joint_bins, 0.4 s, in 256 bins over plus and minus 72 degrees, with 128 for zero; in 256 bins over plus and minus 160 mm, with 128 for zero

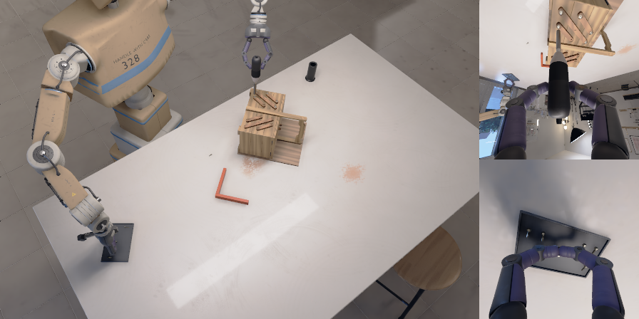R joints 61 63 -77 57 -74 -2 -56, 338 -564 773, -4 3 -100, -74 67 5, 0, tips 0 -7 129, 0 6 130. L joints 112 49 -93 100 -59 19 3, 481 188 1101, 30 -55 -78, 86 50 -2, 28, tips 0 22 145, 0 -23 146. Torso joints 508. Base. Camera 996 -780 2135, -28 47 -84, 85 52 0

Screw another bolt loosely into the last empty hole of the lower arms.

128 129 128 129 127 128 129 0 128 129 128 128 127 127 128 128 128 128 128 128 128 26 128 128 128 128 128 128 128 128 128 128
